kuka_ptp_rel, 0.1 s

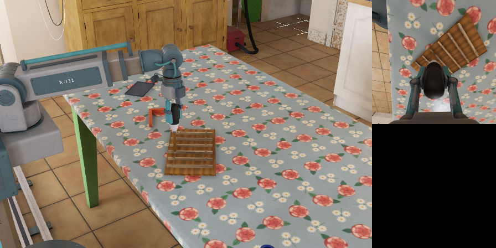R joints 21 96 32 32 0 -96 52, 536 -187 163, 0 -1 -100, 96 28 0, 36. Torso joints 605. Base. Camera -124 -1386 914, 44 75 -50, 86 -52 -2

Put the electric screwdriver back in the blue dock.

PTP_REL {A1 0.02, A2 -0.16, A3 0.1, A4 0.1, A5 0.00, A6 0.15, A7 -0.02}
GRIP(20.3)
